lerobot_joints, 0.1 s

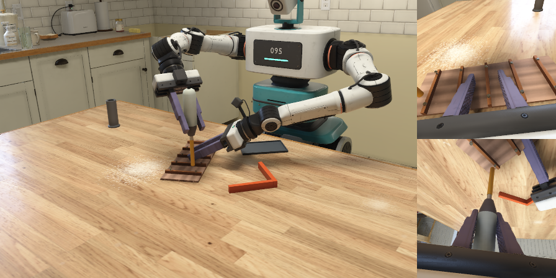R joints 102 2 -104 35 -43 55 138, 692 81 918, 29 65 -70, -91 41 0, 35. L joints 81 38 -98 91 -71 16 -29, 592 -12 784, 41 -78 -47, -89 -46 0, 48. Torso joints 199. Base. Camera 1455 799 1275, -71 -62 -35, -65 76 -3
{"right_j1.pos": 102.0, "right_j2.pos": 1.8, "right_j3.pos": -104.5, "right_j4.pos": 35.3, "right_j5.pos": -42.8, "right_j6.pos": 55.1, "right_j7.pos": 137.7, "right_grip.pos": 28, "left_j1.pos": 80.8, "left_j2.pos": 37.9, "left_j3.pos": -98.3, "left_j4.pos": 91.0, "left_j5.pos": -71.1, "left_j6.pos": 16.4, "left_j7.pos": -29.4, "left_grip.pos": 38, "t1.pos": 198.6, "forward.pos": 0.0, "left.pos": 0.0, "turn_left.pos": 0.0}

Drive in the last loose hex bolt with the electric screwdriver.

{"right_j1.pos": 103.2, "right_j2.pos": 4.1, "right_j3.pos": -106.0, "right_j4.pos": 37.4, "right_j5.pos": -43.6, "right_j6.pos": 53.3, "right_j7.pos": 141.4, "right_grip.pos": 0, "left_j1.pos": 80.9, "left_j2.pos": 37.3, "left_j3.pos": -99.6, "left_j4.pos": 90.3, "left_j5.pos": -71.8, "left_j6.pos": 17.0, "left_j7.pos": -28.8, "left_grip.pos": 38, "t1.pos": 198.1, "forward.pos": 0.1, "left.pos": 0.0, "turn_left.pos": 0.0}
